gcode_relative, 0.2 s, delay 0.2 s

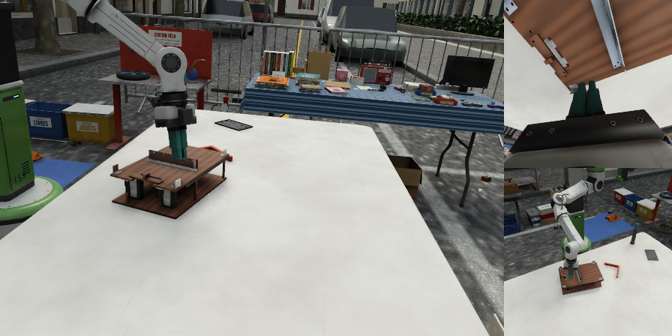R 766 -431 904, 15 -15 -98, 50 86 -6, 6. Base. Camera 1058 -1394 1266, -10 93 -36, 99 13 7

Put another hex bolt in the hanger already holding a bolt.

G91 G1 X-0.1 Y-8.3 Z0.4 A-1.7 B0.9 C0.1 S0.4
